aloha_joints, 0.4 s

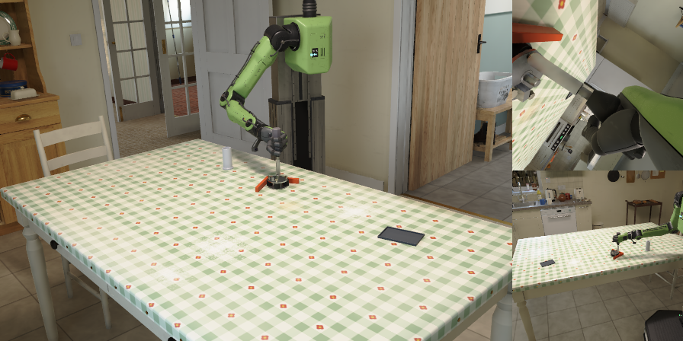R joints -13 40 97 2 -51, 537 -394 153, 85 -52 -8, 51 86 -6, 0, tips 35 63 103, 20 36 69, 6 36 69, -9 32 64. Torso joints 730. Base. Camera 2227 -1072 686, -89 32 -32, 35 93 -5
[-0.227, 0.690, 1.697, 0.036, -0.896, 0.00, 0.035, 0.063, 0.103, 0.020, 0.036, 0.069, 0.006, 0.036, 0.069, -0.009, 0.032, 0.064, 0.730, 0.000, 0.000, 0.000]

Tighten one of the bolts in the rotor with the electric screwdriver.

[-0.235, 0.698, 1.712, 0.021, -0.880, 0.00, 0.035, 0.065, 0.102, 0.021, 0.046, 0.056, 0.006, 0.044, 0.058, -0.009, 0.041, 0.053, 0.730, 0.000, 0.000, 0.000]
